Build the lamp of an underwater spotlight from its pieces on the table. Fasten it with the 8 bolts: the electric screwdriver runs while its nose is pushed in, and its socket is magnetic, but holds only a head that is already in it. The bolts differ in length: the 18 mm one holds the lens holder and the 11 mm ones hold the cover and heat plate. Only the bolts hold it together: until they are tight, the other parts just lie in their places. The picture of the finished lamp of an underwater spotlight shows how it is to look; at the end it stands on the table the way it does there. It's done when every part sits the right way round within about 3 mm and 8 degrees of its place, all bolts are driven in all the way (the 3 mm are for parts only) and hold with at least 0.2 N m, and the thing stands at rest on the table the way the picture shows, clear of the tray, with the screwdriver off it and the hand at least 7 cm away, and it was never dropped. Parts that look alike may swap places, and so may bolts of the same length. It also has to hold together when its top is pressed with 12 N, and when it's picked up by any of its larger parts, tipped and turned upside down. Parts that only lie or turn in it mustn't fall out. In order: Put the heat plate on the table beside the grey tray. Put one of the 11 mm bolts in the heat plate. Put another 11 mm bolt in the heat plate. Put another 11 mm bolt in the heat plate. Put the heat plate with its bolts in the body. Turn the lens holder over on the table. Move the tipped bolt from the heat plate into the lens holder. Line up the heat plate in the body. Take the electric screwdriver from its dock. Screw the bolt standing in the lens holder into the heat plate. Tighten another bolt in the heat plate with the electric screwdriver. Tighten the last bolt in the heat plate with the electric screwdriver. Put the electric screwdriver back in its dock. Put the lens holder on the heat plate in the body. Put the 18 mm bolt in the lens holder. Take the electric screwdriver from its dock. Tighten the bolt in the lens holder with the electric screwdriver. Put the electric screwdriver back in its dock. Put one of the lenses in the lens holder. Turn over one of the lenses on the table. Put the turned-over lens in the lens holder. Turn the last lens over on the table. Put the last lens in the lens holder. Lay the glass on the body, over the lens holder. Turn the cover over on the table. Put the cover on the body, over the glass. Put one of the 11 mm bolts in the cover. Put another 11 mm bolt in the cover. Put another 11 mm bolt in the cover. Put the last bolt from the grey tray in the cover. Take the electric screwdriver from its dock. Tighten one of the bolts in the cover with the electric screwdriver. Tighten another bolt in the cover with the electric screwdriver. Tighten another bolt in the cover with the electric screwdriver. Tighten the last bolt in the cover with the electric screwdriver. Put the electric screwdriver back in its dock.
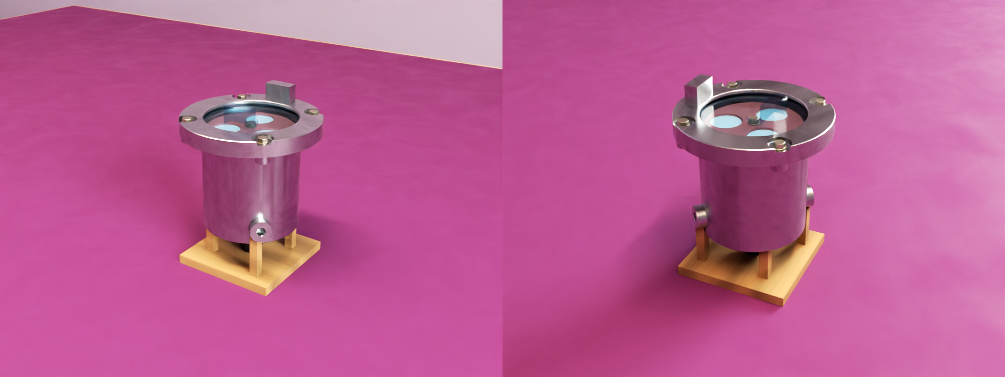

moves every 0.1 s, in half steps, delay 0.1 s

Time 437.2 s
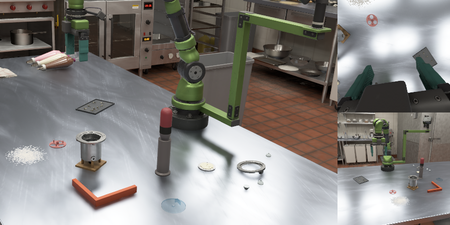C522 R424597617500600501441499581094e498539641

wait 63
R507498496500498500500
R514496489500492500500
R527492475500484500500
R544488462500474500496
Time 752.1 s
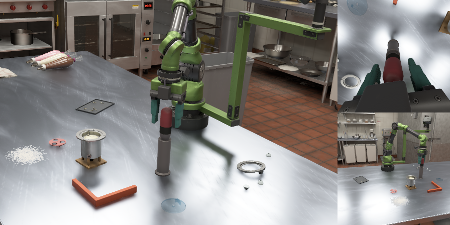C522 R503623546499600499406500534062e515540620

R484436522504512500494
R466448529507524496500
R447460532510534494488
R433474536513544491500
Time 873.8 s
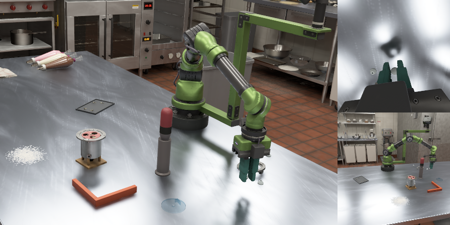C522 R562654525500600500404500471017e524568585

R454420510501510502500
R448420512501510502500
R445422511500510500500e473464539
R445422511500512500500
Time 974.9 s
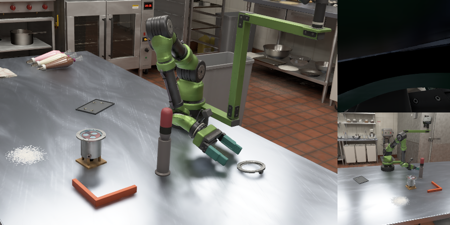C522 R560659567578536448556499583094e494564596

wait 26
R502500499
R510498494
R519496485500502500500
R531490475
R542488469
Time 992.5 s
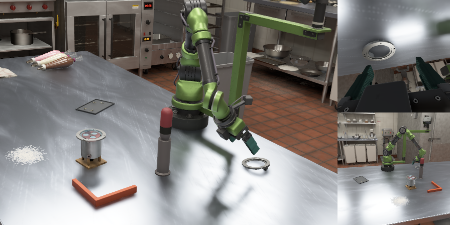C522 R569649569552578536442501582094e521550602

R509494496481440519500
R510494494479440516500e519506493
R511494491477440512500e506506491
R510494489476440511500e504506495
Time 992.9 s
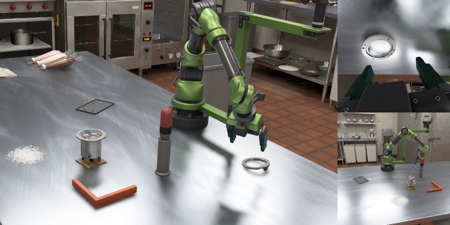C522 R571648568522589541412501547094e527551600

R512496490475440509500e505504497
R511502488474440505500e503502498
R513506487475440502500
R516508488474440500500
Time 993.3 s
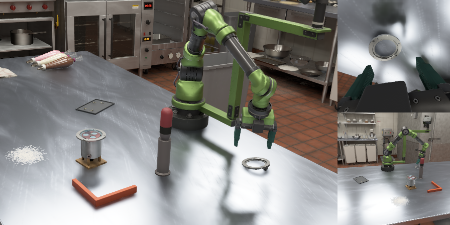C522 R573647565501596528400501502094e528552600

R520508487473440496500e497498502
R519510485476442492500
R516510488480448491500
R515508490483456492500
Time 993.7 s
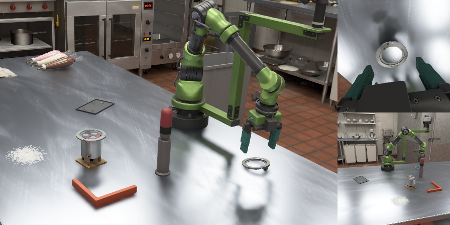C522 R578650562497600507412500453094e529551601

R511506491487468494500
R507504496492482495500
hold
hold
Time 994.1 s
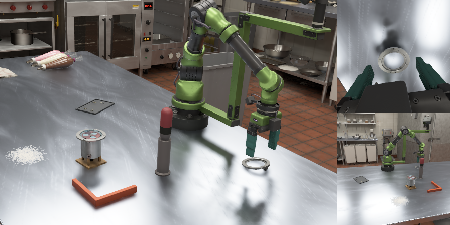C522 R580651561500600500420500439094e528550601

R500500500500500500500
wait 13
R498502501
R498510504500504500500
R495522508500508500500
R494536513500512500500
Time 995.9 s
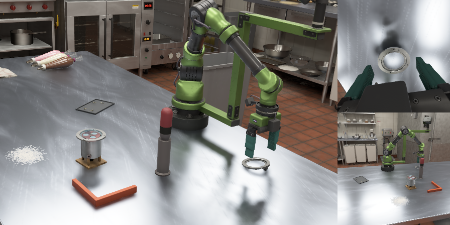C522 R579652562500600499419500441094e528550601

R491542515500514500500
R493538512500510500500
R494530506500506500500
R499522503
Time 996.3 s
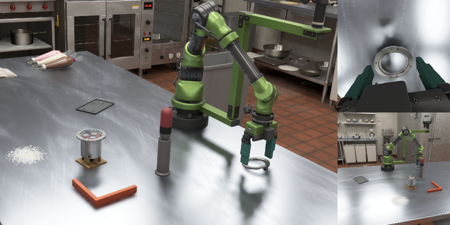C522 R578661564500600500415500448094e529552599

R500514500
R500508500e497506492
R500504500
hold
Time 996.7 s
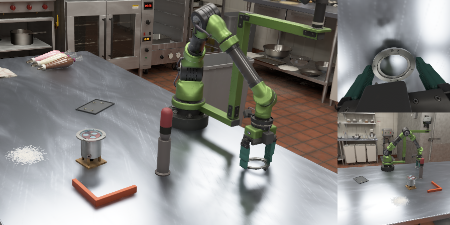C522 R578664564500600500414500449094e529554597

R500502500
hold
R500500500
hold
R500500500500500500495
hold
R500500500
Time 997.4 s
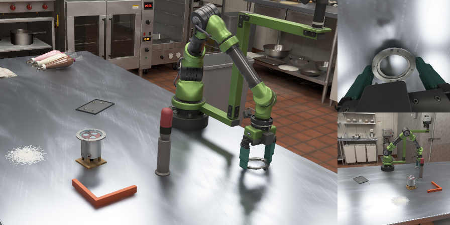C522 R578664564500600500414500449094e529554597

hold
R500500500500500500495
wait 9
R500498500
R500492500
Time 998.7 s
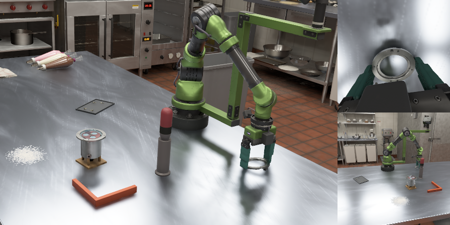C522 R578664564500600500414500448090e529554597

R499486498
R493476493500506500500
R482468483500516500500
R468470468500530500500
